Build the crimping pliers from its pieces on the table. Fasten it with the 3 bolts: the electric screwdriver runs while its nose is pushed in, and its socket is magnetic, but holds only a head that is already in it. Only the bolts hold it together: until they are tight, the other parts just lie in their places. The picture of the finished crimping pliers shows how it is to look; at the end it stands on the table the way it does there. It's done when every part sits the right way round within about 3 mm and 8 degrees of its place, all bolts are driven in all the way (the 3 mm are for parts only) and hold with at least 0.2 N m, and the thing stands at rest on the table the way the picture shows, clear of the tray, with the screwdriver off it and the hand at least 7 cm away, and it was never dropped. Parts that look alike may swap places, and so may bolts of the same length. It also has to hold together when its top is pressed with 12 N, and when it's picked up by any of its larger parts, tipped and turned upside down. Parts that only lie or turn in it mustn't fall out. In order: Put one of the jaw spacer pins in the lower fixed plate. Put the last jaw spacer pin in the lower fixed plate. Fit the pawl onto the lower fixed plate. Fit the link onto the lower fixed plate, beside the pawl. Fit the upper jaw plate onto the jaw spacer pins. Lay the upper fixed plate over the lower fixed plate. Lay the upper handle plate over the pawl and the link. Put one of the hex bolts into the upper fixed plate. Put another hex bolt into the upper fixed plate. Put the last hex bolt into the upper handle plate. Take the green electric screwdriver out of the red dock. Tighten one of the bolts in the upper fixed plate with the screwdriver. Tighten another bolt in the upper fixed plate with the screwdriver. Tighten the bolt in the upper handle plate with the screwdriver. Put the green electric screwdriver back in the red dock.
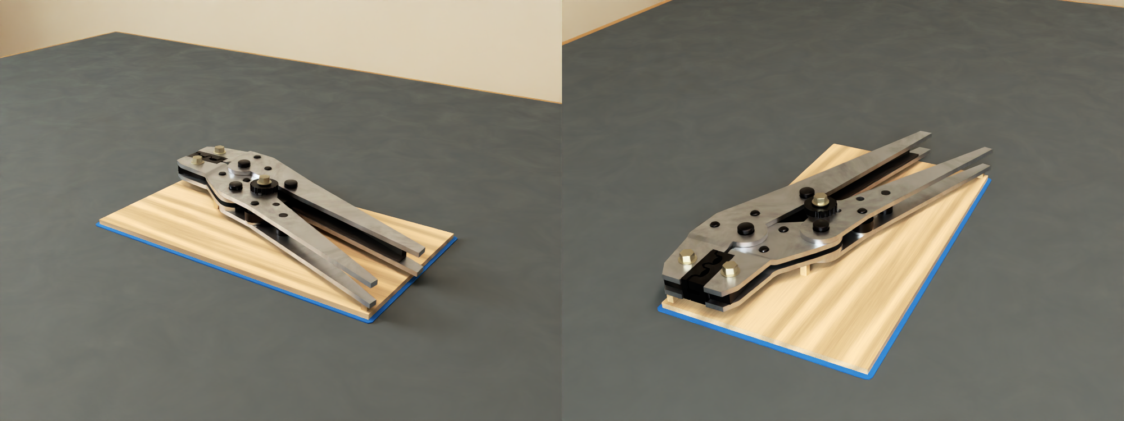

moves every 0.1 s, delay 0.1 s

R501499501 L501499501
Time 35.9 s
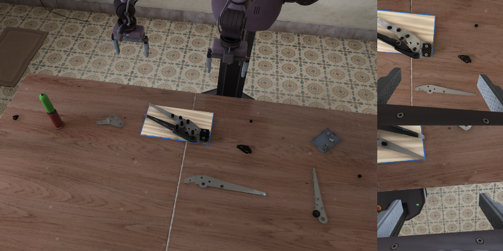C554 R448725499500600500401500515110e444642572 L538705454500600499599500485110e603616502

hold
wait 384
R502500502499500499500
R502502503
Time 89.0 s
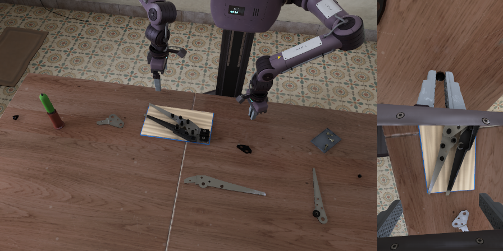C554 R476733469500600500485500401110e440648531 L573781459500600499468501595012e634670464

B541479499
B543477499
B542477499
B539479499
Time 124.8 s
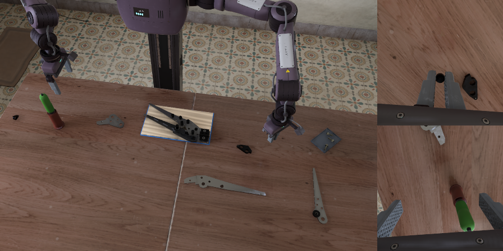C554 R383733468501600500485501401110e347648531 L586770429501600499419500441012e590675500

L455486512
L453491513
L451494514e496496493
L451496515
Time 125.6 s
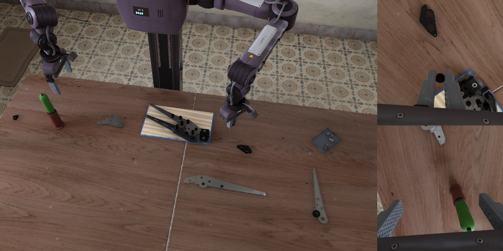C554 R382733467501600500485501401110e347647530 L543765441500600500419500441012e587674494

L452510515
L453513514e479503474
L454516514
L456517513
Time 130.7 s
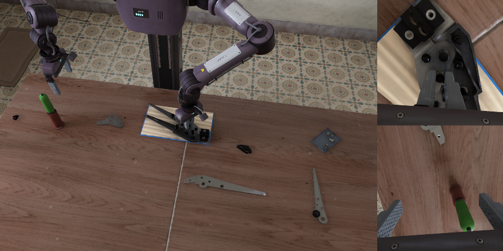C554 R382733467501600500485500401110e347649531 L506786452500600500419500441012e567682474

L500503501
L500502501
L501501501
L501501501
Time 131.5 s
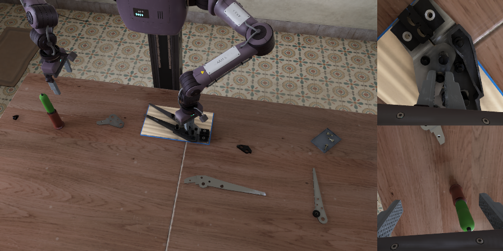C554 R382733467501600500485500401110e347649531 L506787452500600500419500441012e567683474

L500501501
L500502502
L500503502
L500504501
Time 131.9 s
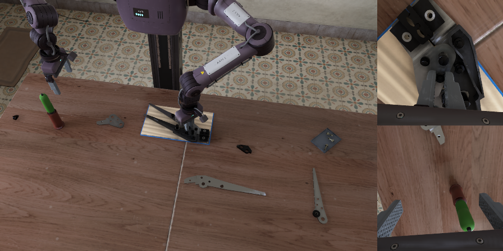C554 R382733467501600500485500401110e347649531 L506788452500600500419500441012e567683474

L500503501
L500499501
hold
hold
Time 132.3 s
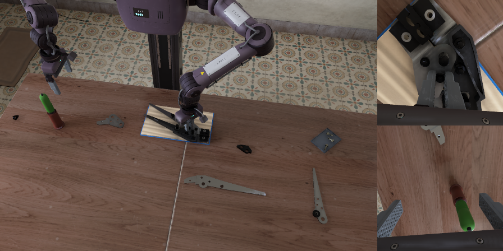C554 R382734467501600500485500401110e347649531 L506789452500600500419500441012e567683474

hold
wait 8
L500499501500500500514
L500499501500500500505
hold
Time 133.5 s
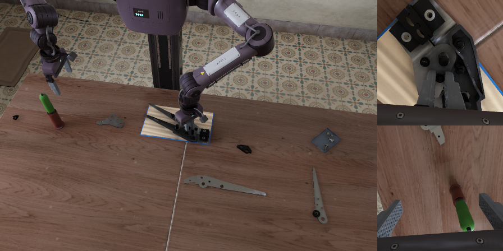C554 R382733467501600500485501401110e347649531 L506789452500600500419500441012e567683474

hold
hold
hold
hold
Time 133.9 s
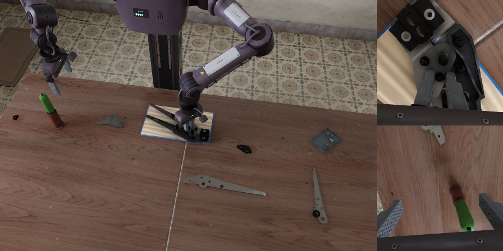C554 R382733467501600500485500401110e347649531 L506788452500600500419500441017e567683474

L500498501
L500496501
L501491501
L501486501
L501482501
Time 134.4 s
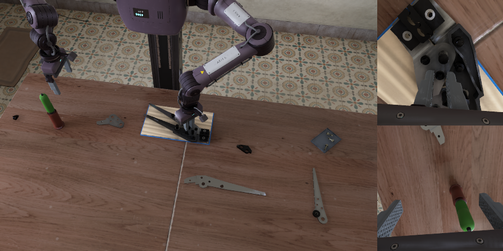C554 R382734467501600500485501401110e347649531 L506786452500600500419500441017e568681475

L500479501
L500481501
L500485500
L501491501
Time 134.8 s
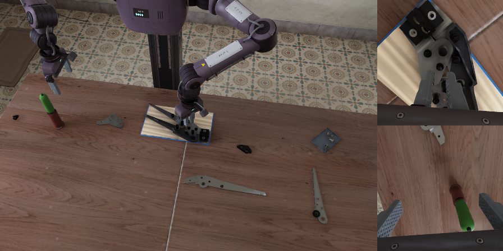C554 R382733468501600500485500401110e347649531 L506778452500600500419500441017e569678476

hold
hold
hold
hold
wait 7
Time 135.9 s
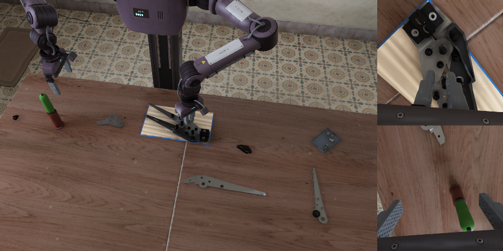C554 R382733467501600500485501401110e347649531 L506776452500600500419500441017e569678476

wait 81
R500499501500500500460
R496499501500504500460 L503494500
R491498501500508500460 L506488499
R482496501500515500460 L511478498
R473494500500522500460 L516468497e511481511
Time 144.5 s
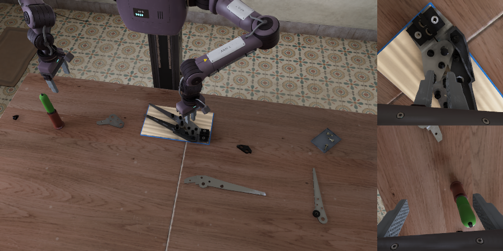C554 R378733467501600501472501404077e345650533 L509771451500600500419500441017e572676478

R465493500500529500460e495505510 L519460496e511469513
R461493501500533501460 L521455494e510464516
R459495501500534501460e498500508 L523453493e510467518
R460499500500534501473e499497506 L524454492e509473519
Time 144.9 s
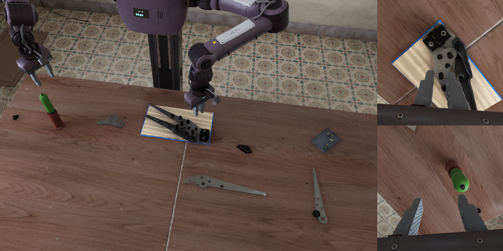C554 R361730467501600501430501428036e343653538 L518752448500600499419499441017e578662486

R462501499500534501500 L522456493e507477517
R462505500500533501500 L519461496e504480515
R464512500500530500500e498505498 L513471498
R467520500500527500500 L508482498e499488505
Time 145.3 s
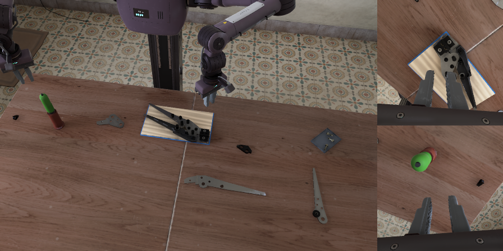C554 R342734467501600500403501476023e342654540 L526734446500600500419500441017e581653493

R473531500500522501500 L505492499
R477540499500519501500e496521492
R480544499499518501500e495526492
R481547502499517501500e496527493
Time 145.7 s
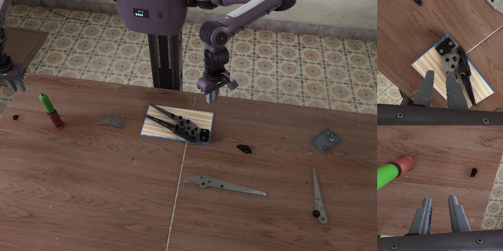C554 R332750466500600501400500503023e340663537 L527733445500600500419500441017e581652494

R483545502499515500500
R486543502500513500500e500521489
R490535500499509501500
R493528500499505501500
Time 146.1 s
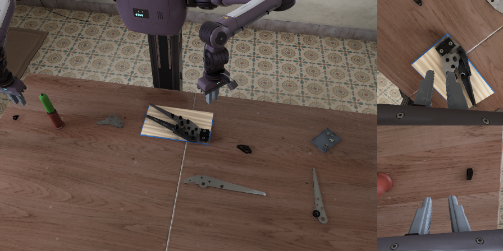C554 R325770467500600501403500523023e340672534 L527733445500600500419500441017e581652494

R497517499499502500500e502509492
R500509500 Le499498498
R501503501e501505496
hold
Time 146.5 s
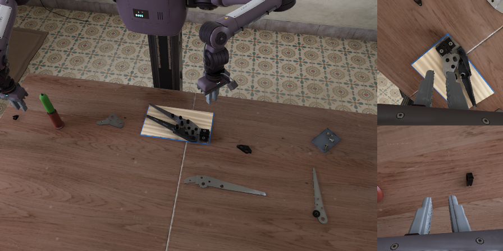C554 R324775466500600500403500525023e340674532 L527733445500600500419500441017e581652494

hold
hold
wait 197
R500499501
R497500500
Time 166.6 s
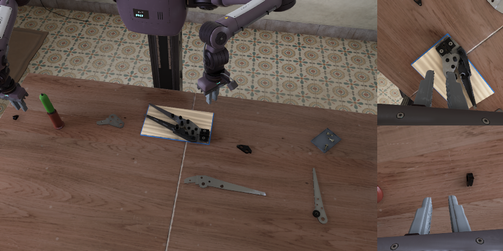C554 R324775466500600500403500525023e340675533 L527733445500600500419500441017e581652494

R491503500
R483507499500499500500
R477510497500498500500e505510483
R475514497
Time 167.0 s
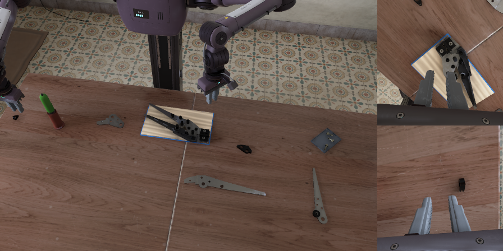C554 R317778465500600500403500523023e341677529 L527733445500600500419500441017e581652494

R476517497500499500500
R483518497500499501500 L501500501
R491519499500499501500
R497516501
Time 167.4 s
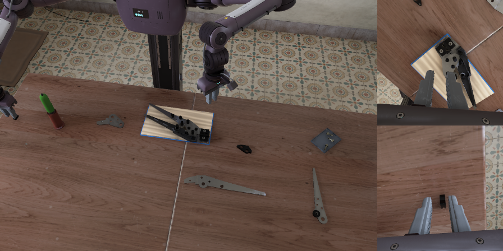C554 R309787464500600501402500522023e345683521 L527733445500600500419500441017e581652494

R501512502
R502508501
R501505501
hold
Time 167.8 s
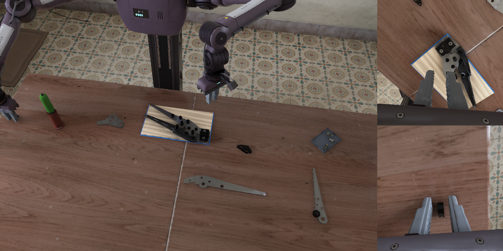C554 R309792464500600501402500522023e345685519 L527733445500600500419500441017e581652494

hold
R501499501499500500477
hold
R501499501500500500500
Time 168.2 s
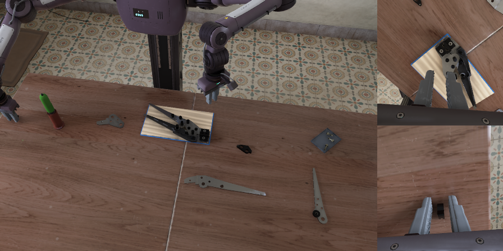C554 R309792464500600500402500522023e345685520 L527733445500600500419500441017e581652494

hold
hold
hold
R501498502
R501497502
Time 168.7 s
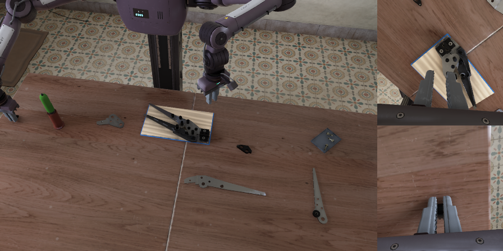C554 R309792464500600500402500522008e345685520 L527733445500600500419500441017e581652494

R501494501
R501489501
R501484501
R501481502
